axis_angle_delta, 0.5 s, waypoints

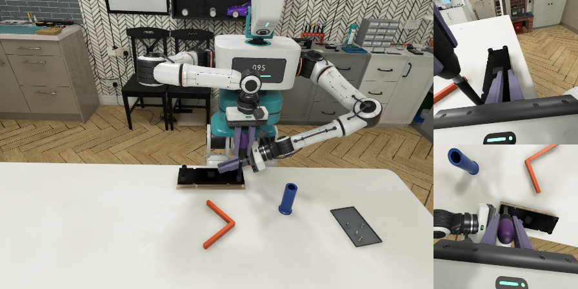R 379 -68 174, 1 0 -100, 9 -100 0, 31. L 327 -134 52, 1 -91 -42, -100 0 -1, 14. Base. Camera 1098 -203 718, -81 5 -58, 3 100 4

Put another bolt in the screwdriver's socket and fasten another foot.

right position: 0.0 0.1 4.4; rotation: 0.74 0.51 0.43 0.1; gripper: 2.1
left position: 0.0 0.0 0.1; rotation: 1.00 -0.01 0.01 0.1
base: 0.0 0.0 0.0
